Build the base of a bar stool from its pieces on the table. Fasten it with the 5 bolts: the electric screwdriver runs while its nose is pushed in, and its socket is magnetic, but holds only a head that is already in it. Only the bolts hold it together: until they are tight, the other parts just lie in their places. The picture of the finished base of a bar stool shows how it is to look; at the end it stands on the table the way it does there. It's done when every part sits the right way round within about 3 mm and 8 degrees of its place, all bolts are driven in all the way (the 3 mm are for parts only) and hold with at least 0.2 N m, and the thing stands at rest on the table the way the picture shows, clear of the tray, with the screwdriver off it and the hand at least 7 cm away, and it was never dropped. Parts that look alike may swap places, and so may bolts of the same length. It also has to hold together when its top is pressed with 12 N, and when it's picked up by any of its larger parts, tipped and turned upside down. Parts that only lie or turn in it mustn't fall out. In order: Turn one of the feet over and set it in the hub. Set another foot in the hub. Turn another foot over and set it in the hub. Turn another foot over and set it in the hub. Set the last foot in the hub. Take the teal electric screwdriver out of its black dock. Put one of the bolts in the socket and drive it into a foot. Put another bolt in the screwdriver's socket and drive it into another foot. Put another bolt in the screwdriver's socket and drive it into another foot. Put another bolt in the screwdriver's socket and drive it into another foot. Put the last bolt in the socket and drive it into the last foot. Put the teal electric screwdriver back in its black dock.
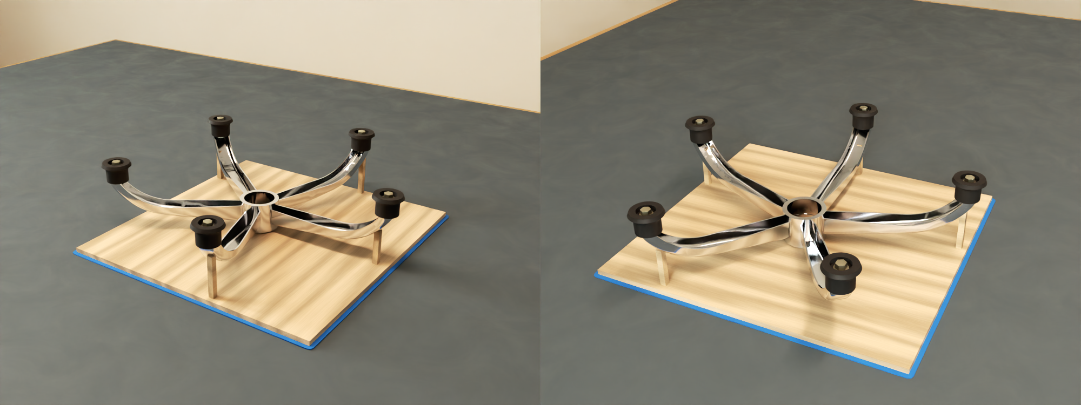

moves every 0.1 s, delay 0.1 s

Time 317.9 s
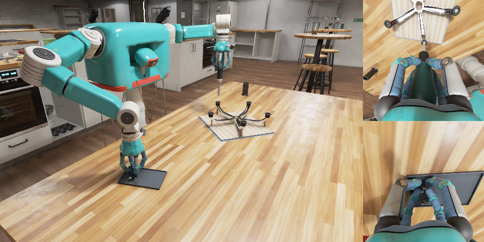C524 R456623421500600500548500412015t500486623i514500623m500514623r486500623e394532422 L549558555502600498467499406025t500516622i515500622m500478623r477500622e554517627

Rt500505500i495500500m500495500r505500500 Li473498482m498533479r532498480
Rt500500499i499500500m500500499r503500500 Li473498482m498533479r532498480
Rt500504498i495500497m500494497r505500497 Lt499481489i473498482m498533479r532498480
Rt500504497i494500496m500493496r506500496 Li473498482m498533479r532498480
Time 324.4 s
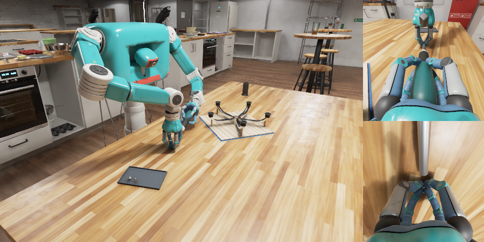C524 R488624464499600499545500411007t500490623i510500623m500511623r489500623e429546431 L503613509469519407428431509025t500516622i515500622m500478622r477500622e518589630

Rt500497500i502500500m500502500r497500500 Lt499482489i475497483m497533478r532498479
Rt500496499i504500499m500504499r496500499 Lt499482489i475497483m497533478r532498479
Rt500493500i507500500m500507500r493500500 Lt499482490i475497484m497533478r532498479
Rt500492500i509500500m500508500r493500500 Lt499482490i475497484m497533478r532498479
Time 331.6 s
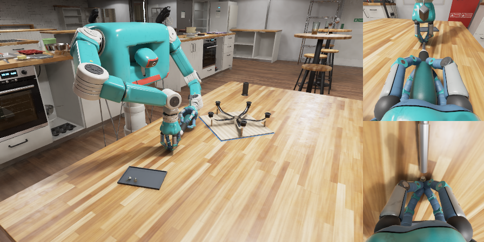C524 R487624460499600500545500411004t500491622i508500621m500509621r493500621e426545429 L502616504469519407428431509025t500516622i515500622m500478622r477500622e515592625

Lt499483490i477496485m496533477r532497479
Lt499483490i477496485m496533477r532497479
Lt499483490i477496485m496533477r532497479
Lt499483490i477496485m496533477r532497479
L500497501t499483490i477496485m496533477r532497479
L501496501t499483490i477496485m496533477r532497479
L501496499t499483490i477496485m496533477r532497479
L499496495t499483490i477496485m496533477r532497479
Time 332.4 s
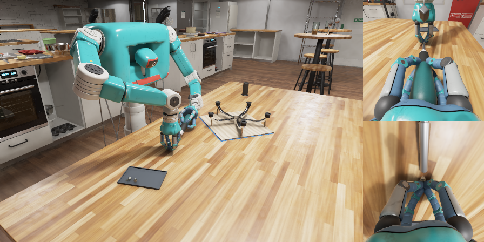C524 R487624460499600500545500411004t500491622i508500621m500509621r493500621e426545429 L502616505470519407428431509025t500516622i515500622m500478622r477500622e515591625

L497497493t499483490i477496485m496533477r532497479
L496498492t499483490i477496485m496533477r532497479
L497498493t499483490i477496485m496533477r532497479
L498498494t499483490i477496485m496533477r532497479
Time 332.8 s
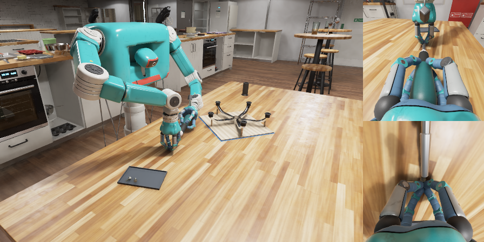C524 R487624460499600500545500411004t500491622i508500621m500509621r493500621e426545429 L501616502469519407428431509025t500516622i515500622m500478622r477500622e516591623

L497498495t499483490i477496485m496533477r532497479
L497498495t499483490i477496485m496533477r532497479
L497499494t499483490i477496486m496533478r532497479
L497499494t499483490i477496486m496533478r532497479
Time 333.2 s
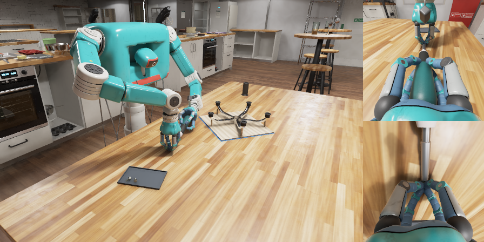C524 R486624459499600499545500411004t500492621i508500621m500509621r493500621e426545429 L501616500470519407428431509024t500516622i515500622m500478622r477500622e516591621

L497499495t499483490i477496486m496533478r532497479
L497499495t499483490i477496486m496533478r532497479
Lt499483491i477496486m495533478r532497479
L497498496t499483491i477496486m495533478r532497479
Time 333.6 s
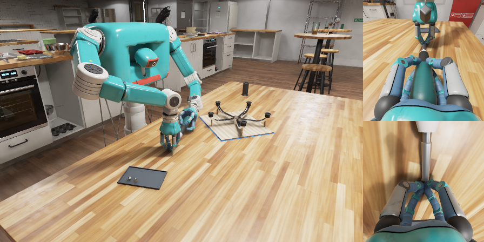C524 R486624459499600499545499411003t500492621i507500621m500509621r493500621e426545429 L501617498470519407428431509024t500516622i515500622m500478622r478500622e515592619

L496498496t499483490i477496486m495533478r532497479
Lt499483490i477496486m495533478r532497479
L497499497t499483490i477496486m495533478r532497479
L498498500t499483490i477496486m495533478r532497479
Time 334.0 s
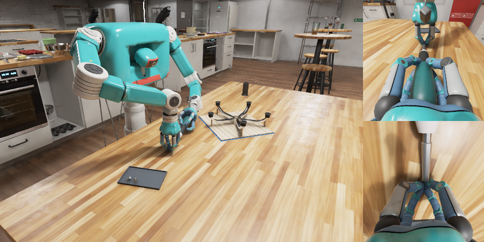C524 R486624459499600499545499411003t500492621i507500621m500509621r493500621e426545429 L501616498470519407428431509024t500516622i515500622m500478622r478500622e515592619

Rt500499500m500499499r501500499 L499497502t499483490i477496486m495533478r532497479
Rt500496501i503500500m500503500r497500500 L500497503t499483490i477496486m495533478r532497479
Rt500491502i509500502m500508502r491500502 L500498504t499483490i477496486m495533478r532497479
Rt500488502i512500502m500510502r488500502 L501497505t499483490i477496486m495533478r532497479
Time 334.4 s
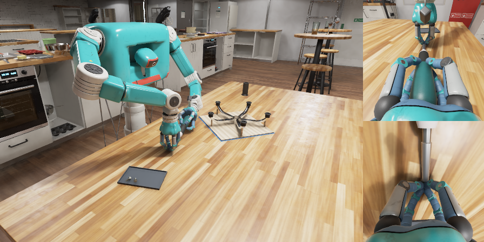C524 R486624459499600499545499411004t500492621i507500621m500510621r492500621e426545429 L501616499470519407428431509025t500516622i515500622m500478622r477500622e516591620

Rt500488502i513500502r490500502 L502495507t499483490i477496486m495533478r532497479
Rt500492502i510500502 L503493511t499483490i477496486m495533478r532497479
Rt500498501i504500501 L503492514t499483490i477496486m495533478r532497479
Rt500501500 L502493513t499483490i477496486m495533478r532497479
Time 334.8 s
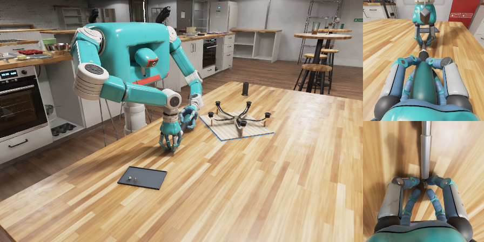C524 R487624460499600500545500411026t500479623i520500623m500519623r481500623e426545429 L502615503470519407428431509025t500516622i515500622m500478622r477500622e517590624

Ri499500500 L501494509t499483490i477496486m495533478r532497479
Lt499483490i477496485m495533477r532497479
Lt499483491i477496486m495533478r532497479
Lt499483491i477496486m495533478r532497479
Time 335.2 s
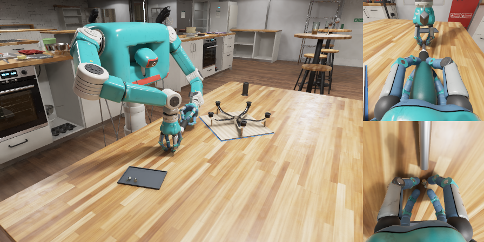C524 R487624460499600500545500411026t500480623i520500623m500520623r481500623e426545429 L503614506470519407428431509025t500516622i515500622m500478622r477500622e518589627

Lt499483490i477496486m495533478r532497479
L500498501t499483490i477496486m495533478r532497479
Lt499483490i477496486m495533478r532497479
Lt499483490i477496486m495533478r532497479
Lt499483490i477496486m495533478r532497479
Lt499483490i477496486m495533478r532497479
Lt499483490i477496486m495533478r532497479
Lt499483490i477496486m495533478r532496479
Lt499483490i477496486m495533478r532496479
Lt499483490i477496486m495533478r532496479
Lt499483490i477496486m495533478r532496479
Lt499483490i477496486m495533478r532496479
Lt499483490i477496486m495533478r532496479
Lt499483490i477496486m495533478r532496479
Lt499483490i477496486m495533478r532496479
Lt499483490i477496486m495533478r532496479
Lt499483490i478496486m495533478r532496479
Lt499483490i478496486m495533478r532496479
Lt499483490i478496486m495533478r532496479
Lt499483490i478496486m495533477r532496479
Lt499483490i478496486m495533477r532496479
Lt499483490i478496486m495533478r532496479
Lt499483490i478496486m495533478r532496479
Lt499483490i478496486m495533477r532496479
Lt499483490i478496486m495533477r532496479
Lt499483490i478496486m495533477r532496479
Lt499483490i478496486m495533478r532496479
Lt499483490i478496486m495533477r532496479
Lt499483490i478496486m495533477r532496479
Lt499483490i478496486m495533477r532496479
Lt499483490i478496486m495533477r532496479
Lt499483490i478496486m495533477r532496479
Lt499483490i478496486m495533477r532496479
Lt499483490i478496486m495533477r532496479
Lt499483490i478496486m495533477r532496479
Lt499483490i478496486m495533477r532496479
Lt499483490i478496486m495533477r532496479
Lt499483490i478496486m495533477r532496479
Lt499483490i478496486m495533477r532496479
Lt499483490i478496486m495533477r532496479
Lt499483490i478496486m495533477r532496479
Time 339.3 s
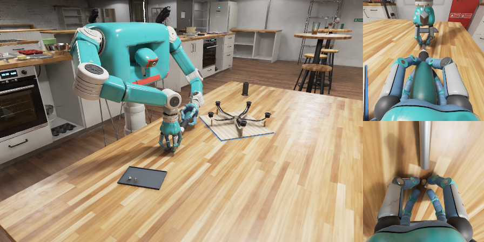C524 R487624460499600500545500411026t500480623i520500623m500520623r480500623e426545429 L503614507470519407428431509024t500516623i515500622m500478622r477500622e518589627

Lt499483490i478496486m495533477r532496479
Lt499483490i478496486m495533477r532496479
Lt499483490i478496486m495533477r532496479
Lt499483490i478496486m495533477r532496479
Lt499483490i478496486m495533477r532496479
Lt499483490i478496486m495533477r532496479
Lt499483490i478496486m495533477r532496479
Lt499483490i478496486m495533477r532496479
Lt499483490i478496486m495533477r532496479
Lt499483490i478496486m495533477r532496479
Lt499483490i478496486m495533477r532496479
Lt499483490i478496486m495533477r532496479
Lt499483490i478496486m495533477r532496479
Lt499483490i478496486m495533477r532496479
Lt499483490i478496486m494533477r532496479
Lt499483490i478496486m494533477r532496479
Lt499483490i478496486m494533477r532496479
Lt499483490i478496486m494533477r532496479
Lt499483490i478496486m494533477r532496479
Lt499483490i478496486m494533477r532496479
Lt499483490i478496486m494533477r532496479
Lt499483490i478496486m494533477r532496479
Lt499483490i478496486m494533477r532496479
Lt499483490i478496486m494533477r532496479
Lt499483490i478496486m494533477r532496479
Lt499483490i478496486m494533477r532496479
Lt499483490i478496487m494533478r532496479
Lt499483490i478496487m494533478r532496479
Lt499483490i478496486m494533477r532496479
Lt499483490i478496486m494533477r532496479
Lt499483490i478495486m494533477r532496479
Lt499483491i478495487m494533478r532496480
Lt499483491i478495487m494533478r532496480
Lt499483490i478495487m494533478r532496479
Lt499483490i478495487m494533478r532496479
Lt499483490i478495487m494533478r532496479
Lt499483490i478495487m494533478r532496479
Lt499483490i478495487m494533478r532496479
Lt499483490i478495487m494533478r532496479
Lt499483490i478495487m494533478r532496479
Lt499483490i478495487m494533478r532496479
Lt499483490i478495487m494533478r532496479
Lt499483490i478495487m494533478r532496479
Lt499483490i479495487m494533478r532496479
Lt499483490i479495487m494533478r532496479
Lt499483490i479495487m494533478r532496479
Lt499483490i479495487m494533478r532496479
Lt499483490i479495487m494533478r532496479
Lt499484490i479495487m494533478r532496479
Lt499484490i479495487m494533478r532496479
Lt499484490i479495487m494533478r532496479
Lt499484491i479495487m494533478r532496480
Lt499484491i479495487m494533478r532496480
Lt499484491i479495487m494533478r532496480
Lt499484491i479495487m494533478r532496480
Lt499484491i479495487m494533478r532496480
Lt499484491i479495487m494533478r532496480
Lt498484491i479495487m494533478r532496480
Lt498484491i479495487m494533478r532496480
Lt498484491i479495487m494533478r532496480
Lt498484491i479495487m494533478r532496480
Lt498484491i479495487m494533478r532496480
Lt498484491i479495487m494533478r532496480
Lt498484491i479495487m494533478r532496480
Lt498484491i479495487m494533478r532496480
Lt498484491i479495487m494533478r532496480
Lt498484491i479495487m494533478r532496480
Lt498484491i479495487m494533478r532496480
Lt498484491i479495487m494533478r532496480
Lt498484491i479495487m494533478r532496480
Lt498484491i479495487m494533478r532496480
L499498499t498484491i479495487m494533478r532496480
L499499496t498484491i479495487m494533478r532496480
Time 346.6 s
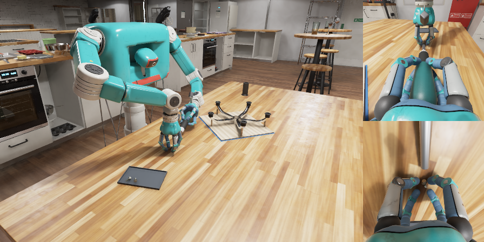C524 R487624460499600500545500411026t500480623i520500623m500520623r480500623e426545429 L503614506470519407428431509024t500516622i515500622m500478622r477500622e518589627

L499499493t498484491i479495487m494533478r532496480
L500499492500501501500t498484491i479495487m494533478r532496480
L500499493t498484491i479495487m494533478r532496480
L500498496t498484491i479495487m494533478r532496480
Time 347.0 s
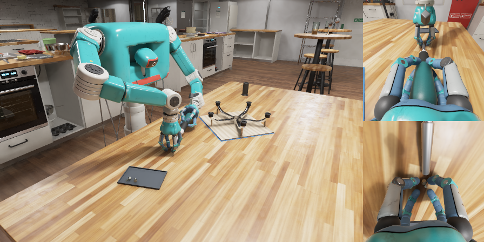C524 R487624460499600500545500411026t500480623i520500623m500520623r480500623e426545429 L503614503469519407429430510024t500516622i515500622m500478622r477500622e517590625

Lt498484491i479495487m494533478r532496480
Lt498484491i479495487m494533478r532496480
Lt498484491i479495487m494533478r532496480
Lt498484491i479495487m494533478r532496480
Lt498484491i479495487m494533478r532496480
L499499500t498484491i479495487m494533478r532496480
L499500500t498484491i479495487m494533478r532496480
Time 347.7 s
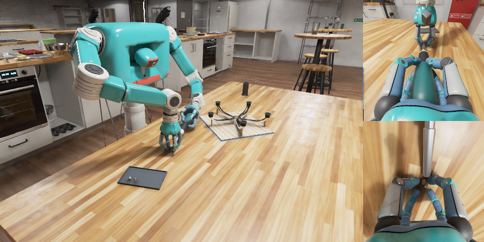C524 R487624460499600500545500411026t500480623i520500623m500520623r480500623e426545429 L503614503468519407429430510024t500516622i515500622m500478622r477500622e517590623

L500501500t498484491i479495487m494533478r532496480
L500502500t498484491i479495487m494533478r532495480
L499502500t498484491i479495487m494533478r532495480
L499502501t498484491i479495487m494533478r532495480
